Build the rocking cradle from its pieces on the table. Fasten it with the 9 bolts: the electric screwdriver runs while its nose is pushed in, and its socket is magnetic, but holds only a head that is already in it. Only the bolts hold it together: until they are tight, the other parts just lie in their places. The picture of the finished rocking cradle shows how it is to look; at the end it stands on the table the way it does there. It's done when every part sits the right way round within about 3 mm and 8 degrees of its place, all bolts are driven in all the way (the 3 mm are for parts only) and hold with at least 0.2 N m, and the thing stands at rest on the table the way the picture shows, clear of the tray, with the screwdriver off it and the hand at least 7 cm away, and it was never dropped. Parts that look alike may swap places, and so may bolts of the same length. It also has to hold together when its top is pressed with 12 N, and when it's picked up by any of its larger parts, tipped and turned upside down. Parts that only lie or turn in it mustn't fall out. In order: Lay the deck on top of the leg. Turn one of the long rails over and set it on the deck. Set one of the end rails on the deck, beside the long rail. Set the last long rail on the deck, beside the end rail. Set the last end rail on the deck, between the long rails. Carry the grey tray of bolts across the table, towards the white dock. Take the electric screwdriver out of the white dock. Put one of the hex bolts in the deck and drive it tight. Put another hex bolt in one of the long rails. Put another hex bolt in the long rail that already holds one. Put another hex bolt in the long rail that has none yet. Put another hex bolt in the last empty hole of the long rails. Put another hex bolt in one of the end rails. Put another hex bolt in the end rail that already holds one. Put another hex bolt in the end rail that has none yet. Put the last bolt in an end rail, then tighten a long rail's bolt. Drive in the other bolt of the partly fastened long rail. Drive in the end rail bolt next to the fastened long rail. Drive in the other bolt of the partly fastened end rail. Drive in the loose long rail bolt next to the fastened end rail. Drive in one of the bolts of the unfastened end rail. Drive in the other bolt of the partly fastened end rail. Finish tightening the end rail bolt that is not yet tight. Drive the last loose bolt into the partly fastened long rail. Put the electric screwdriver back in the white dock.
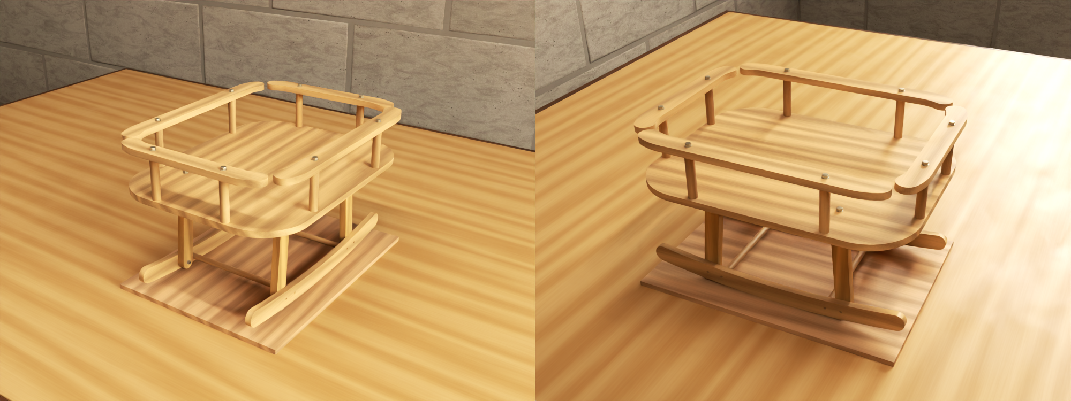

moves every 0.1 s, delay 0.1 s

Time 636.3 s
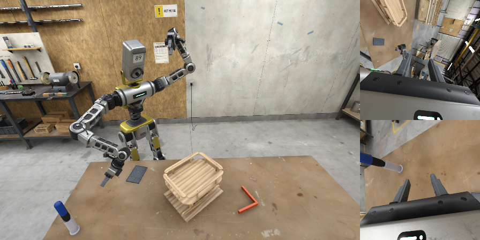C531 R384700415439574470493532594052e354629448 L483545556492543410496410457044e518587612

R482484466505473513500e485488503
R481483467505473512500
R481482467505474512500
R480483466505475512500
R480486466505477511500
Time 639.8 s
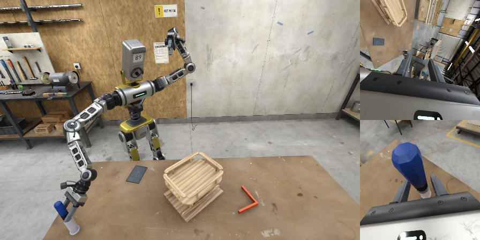C531 R354702367454560435419500558052e345628451 L483545556492543410496410457044e518587613

hold
hold
R500500500501500500460
R500500500501500500460
R500500500500500500460
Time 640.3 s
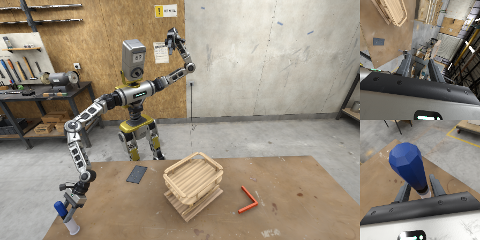C531 R353702366454561436419500558033e346628451 L483545556492543410496410457044e518587613

R501500500500500500490
R501500500500500500490
R501500500500500500490
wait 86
R500497500
R500492501
R501482501
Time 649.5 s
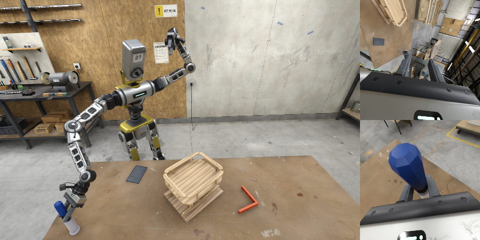C531 R353702366453561436419499558032e346628451 L483545556492543410496410457044e518587613

R500473501
R499468501
R498464500
R498461501
R500460502499499500500
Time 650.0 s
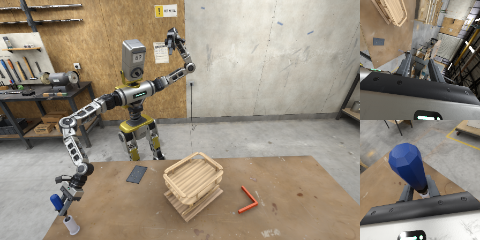C531 R353688366454561436419499558032e339623453 L483545556492543410496410457044e518587613

R506463505499497500500
R514467509500495500500
R523473516500492500500
R530478523500489500500
R534479529500488500500
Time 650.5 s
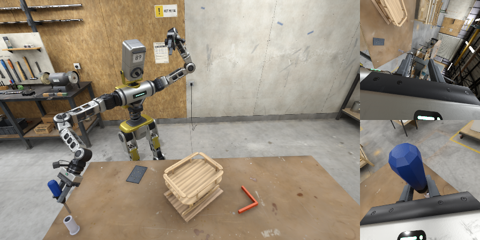C531 R359669371459561432414500551032e332619458 L483545556492543410496410457044e518587613

R536480533500487500500
R536480534500486500500
R534478535500486500500
R533477536500487500500
R532476537500487500500
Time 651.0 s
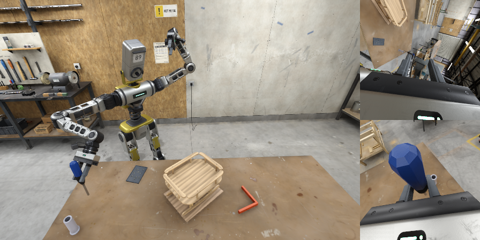C531 R379658388478561424404500528032e326618462 L483545556492543410496410457044e518587613

R533475537500487500500
R533474537500487500500
R531476537500487500500
R528477536500487500500
R528478536501486500500
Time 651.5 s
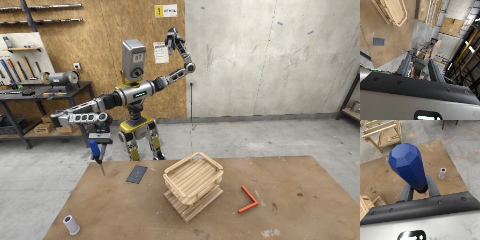C531 R396644408497560420400500503032e326617462 L483545556492543410496410457044e518587613

R530478537501485500500e510491493
R533479538500485500500 Le499501499
R535481539500485499500e520486489
R533484537500485500500
R528483534500486500500
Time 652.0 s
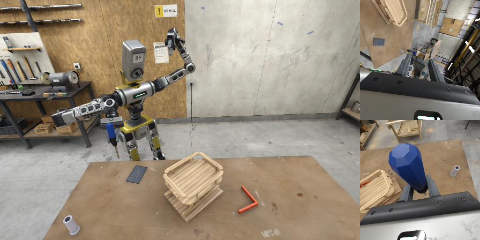C531 R413633428519561423403500476032e333613457 L484545556492543410496410457044e518587613

R521488528501489500500
R515491519500492499500e509491498
R508495510500495500500
R502497504
hold
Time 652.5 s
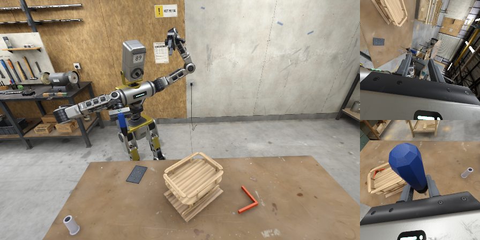C531 R424627441533560427409499458032e340607454 L484545556492543410496410457044e518587612

hold
hold
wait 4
B500500499
R498499500 L500500499 B500500494
R494499499500502499500 L499500496500501500500 B500500486
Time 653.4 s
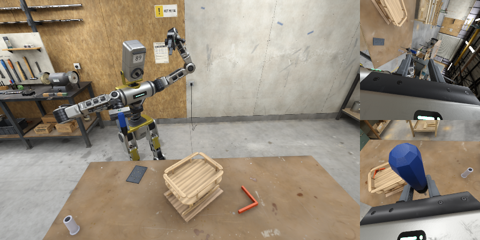C531 R423627441533561428409499459032e340607454 L483545556491543410495410457044e518587612

R489499498500503499500 L498500493500503500500 B500500478
R486499498500503500500 L498500491500504500500 B500500470
R486498497500503501500 L498500491500503500500 B500500463
R487497496501504501500 L498500492500503500500 B500500456
R487498497501504500500 L498500492500503500500 B500500450
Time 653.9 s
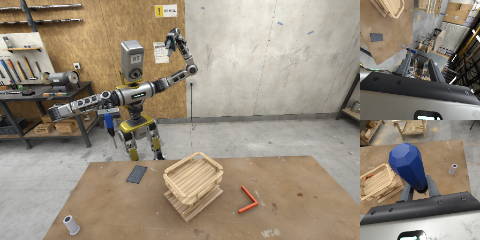C531 R403627439520561423403499474032e325609463 L481545543477543413489410458044e522587599

R488498498500503500500 L497500492500503500500 B500500444
R488497499500503500500 L497499493500503500500 B500500438
R489497500501503500500 L497499494500503500500 B500500434
R490498500 L497500494500502500500 B500500430
R491498500500502500500 L497501495500502500500 B500500426
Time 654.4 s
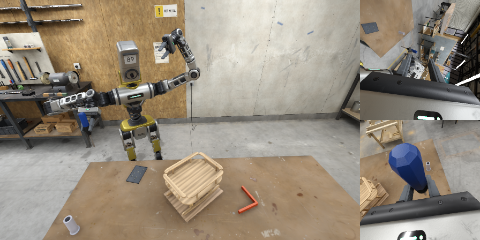C531 R367626443497562422400500503032e301611487 L471545522453543423477410463044e526587568

R492498501500502500500 L496500496500502500500 B500500422
R494498502501502500500 L497500497 B500500420
R495498502 L498500498499501500500 B500500419
R497499502500501500500 B500500419
R499499501 L499500500 B500500419
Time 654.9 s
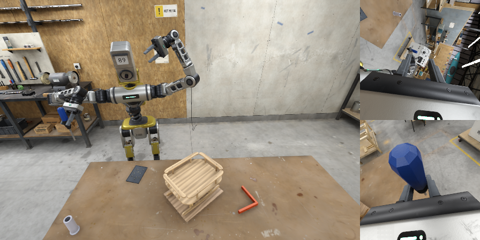C531 R327625461472563428407500536032e280612524 L452545503430543443466410473044e520587530

B500500420
L501500501 B500500421
R502499500 B500500423
R503499499500499501500 L503500502 B500500427
R504500497 L504500502500499500500 B500500431
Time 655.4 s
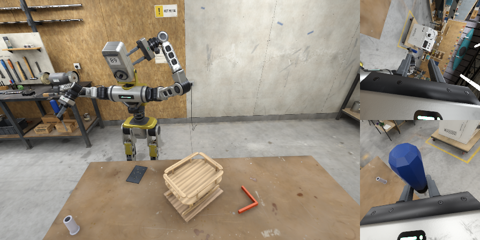C531 R299625489451563439422500562032e273612563 L430545492416543466460410485044e503588497

R505500496500499500500 L505500502500498500500 B500500435
R506500495499498500500 L505500501500498500500 B500500440
R507500494499498501500 L505499501500498500500 B500500445
R507500493500498501500 L507499502500498500500 B500500451
R507500492500497500500 L508500501500497500500 B500500458
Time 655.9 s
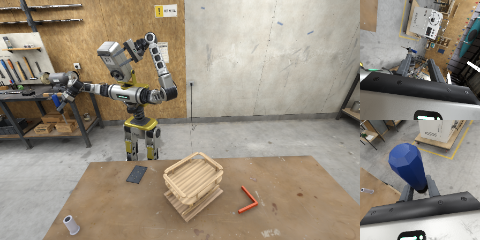C531 R286626513439562450436499577032e275611593 L414545488411543484457410493044e484587476

R508501491499497500500 L508501501500497500500 B500500465
R508501490499497501500 L509500502500497500500 B500500472
R509501489499496501500 L510500502500497500500 B500500480
R509501490499496501500 L510500501500497500500 B500500488
R508500489500497500500 L510500501500497500500
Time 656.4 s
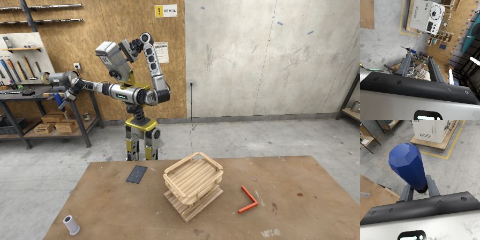C531 R284627520437561452440500580032e278609604 L410545488411543489457410495044e475587468

R507499488500497500500 L509500501500497500500
R505499489500497500500 L507500501500497500500
R503499494 L504500501
hold
hold
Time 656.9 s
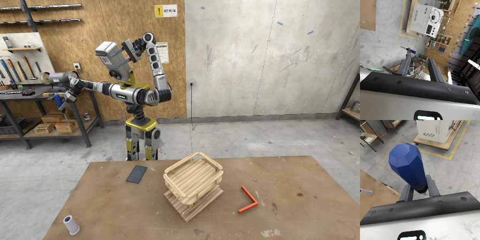C531 R286627516439561450437500577032e277608600 L413545488411543485457410493044e476587469

hold
R500499500 L501500500
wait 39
L500501500
L499506499502501498500
L497514497504503496503e505508499
L494524494506505495500
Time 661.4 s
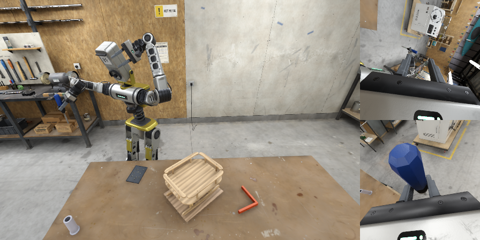C531 R286627516439561450437500577032e277608600 L413547488412545487455411492044e476587468

L492533492508506494495
L491541491511507493500
L491546491513507493492
L492548490513505495500
L493549490513503497497e523534507
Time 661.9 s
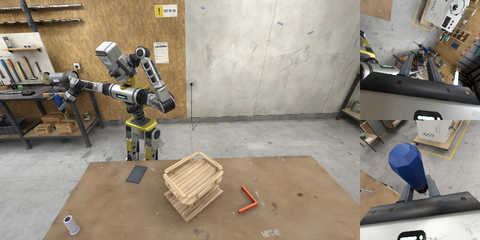C531 R286627516439561450437500577032e277608600 L408568483418556507443420482036e480601465

L494548490513501498500
L495547491513500499500
L496548490513499500500
L497548490512498501495
L499548492512497501500
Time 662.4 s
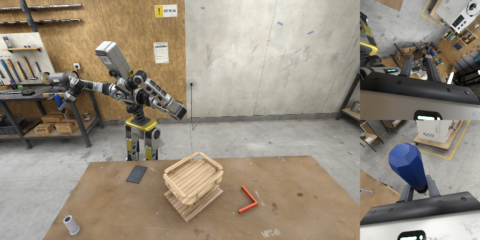C531 R286627516439561450437500577032e277607600 L404595477419554522442428463028e496617474

L500549493512496501500
L500548492512496501500e522485536
L499547491511495501496
L498545491511495502500e507494514
L498544492511495502500
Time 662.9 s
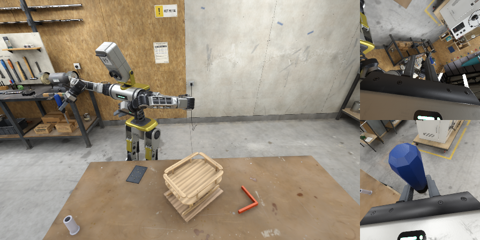C531 R286627516439561450437500577032e277608600 L403622473416547526447437443024e511613493

L498545492511494501500
L498547492511493500496
L498547491511493500500
L500547490510493500500
L502548491510492500500
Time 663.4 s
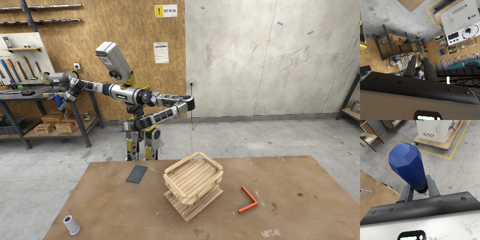C531 R286627516439561450437500577032e277608600 L402648468412540525456451425020e511613493

L504549493510492499500
L504550495510492498500
L504550496510492497500
L506549497510491497500
L508548497509491496500
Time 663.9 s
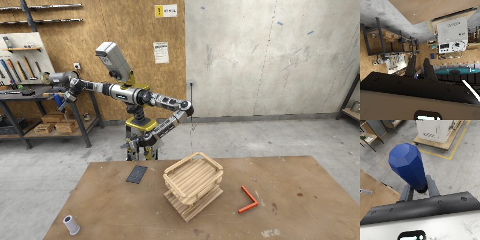C531 R286627516439561450437500577032e277608600 L404676465410538519467468411020e508620488

L510548499509491495500
L512549500509491494500
L515549502509490493500
L517548504509490492500
L517545505508491492500
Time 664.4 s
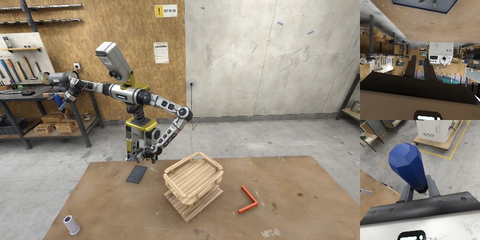C531 R286627516439561450437500577032e277608600 L411703465412546510482487402020e506628486

L516542505507492492500
L512538505506493493500e494512496
L507532504504495495500
L503525502502498497500
L502519502501499498500
